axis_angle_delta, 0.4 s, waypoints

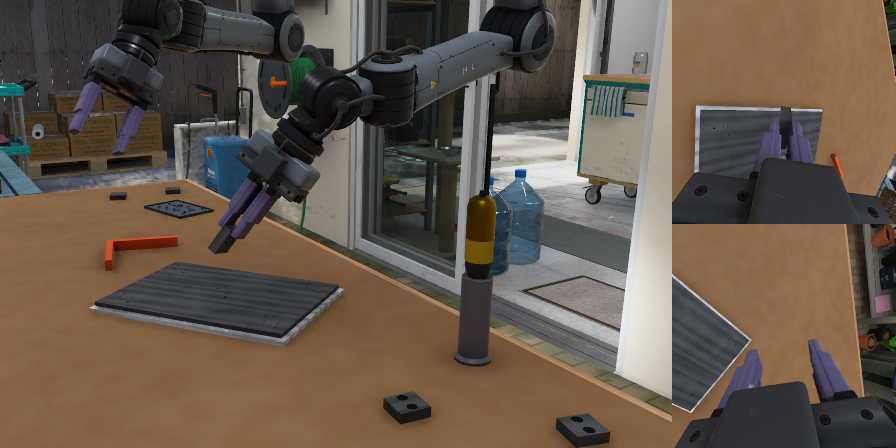R 429 -194 262, 57 9 -82, 80 -30 52, 56. L 380 28 159, 43 -43 -80, 18 -82 54, 12. Base. Camera 1005 689 400, -76 -60 -26, -62 78 1

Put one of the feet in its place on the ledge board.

right position: -3.9 6.2 1.0; rotation: -0.41 0.22 0.88 28.1
left position: 0.3 -5.3 2.7; rotation: -0.77 -0.53 -0.36 28.9; gripper: 0.0
